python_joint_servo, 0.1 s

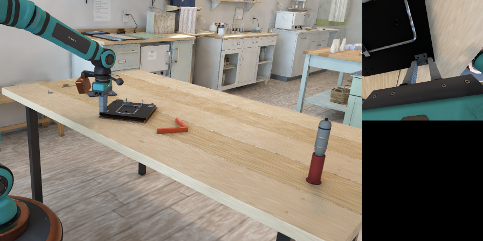R joints -4 -3 121 0 62 -120, 582 32 797, 0 0 -100, -84 -55 0, 28. Base. Camera -365 -1248 1297, 72 62 -32, 67 -74 7
arm.servo_j([-0.061, -0.055, 2.106, -0.001, 1.085, -2.087])
arm.gripper.move(0.028)
base.move(0.000, 0.000, 0.000)

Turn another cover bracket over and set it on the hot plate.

arm.servo_j([-0.062, -0.054, 2.110, -0.003, 1.082, -2.084])
arm.gripper.move(0.000)
